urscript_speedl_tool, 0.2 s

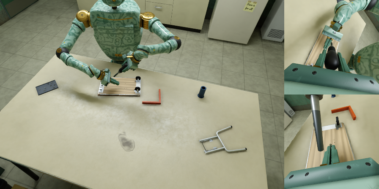R -177 1030 991, 79 61 5, 5 1 -100, 2. L -117 866 975, -60 78 18, -12 -31 94, 34. Base. Camera 1854, 0 76 65, 100 -1 0

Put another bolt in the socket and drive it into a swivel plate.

speedl(in_tool([-0.017, -0.039, -0.103, -0.52, -0.12, 0.39]), a=5) # right
rq_move(245) # right
speedl(in_tool([0.000, 0.000, 0.000, 0.00, 0.00, 0.00]), a=5) # left
rq_move(199) # left
set_base([0.000, 0.000, 0.00])
